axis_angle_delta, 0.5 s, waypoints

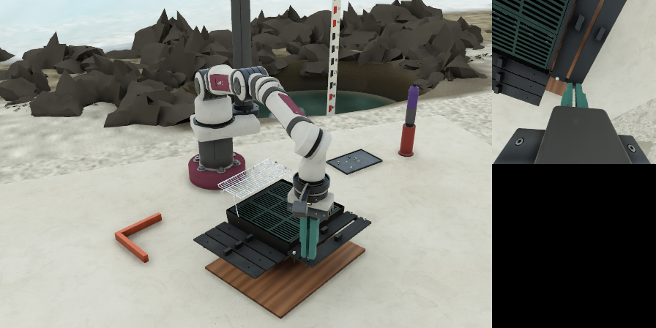R 565 53 114, 0 0 -100, 68 74 0, 5. Camera 1349 -300 773, -85 24 -47, 29 96 -3

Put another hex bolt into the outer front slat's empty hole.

position: 0.0 0.0 -0.6; rotation: 0.00 0.00 1.00 8.5; gripper: 0.0
